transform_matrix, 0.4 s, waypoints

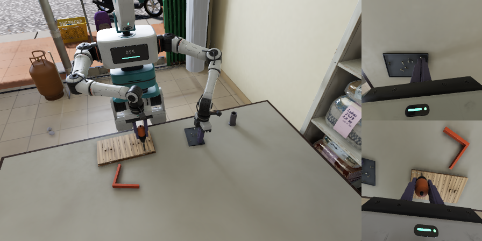R 519 -22 911, -1 0 -100, 3 -100 0, 38. L 518 301 776, 1 -8 -100, 100 7 0, 1. Base. Camera 1398 -36 1761, -73 18 -66, 26 97 -2
right matrix: 0.999 0.035 -0.006 0.519 0.035 -0.999 0.002 -0.022 -0.006 -0.002 -1.000 0.911; gripper: 0.038
left matrix: -0.072 0.997 0.005 0.518 0.994 0.072 -0.081 0.301 -0.081 -0.001 -0.997 0.776; gripper: 0.001
base: 0.000 0.000 0.000

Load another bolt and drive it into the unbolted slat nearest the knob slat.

right matrix: 0.999 0.034 -0.007 0.519 0.034 -0.999 0.001 -0.022 -0.007 -0.002 -1.000 0.910; gripper: 0.028
left matrix: -0.072 0.997 0.004 0.518 0.994 0.072 -0.083 0.301 -0.083 -0.002 -0.997 0.775; gripper: 0.000
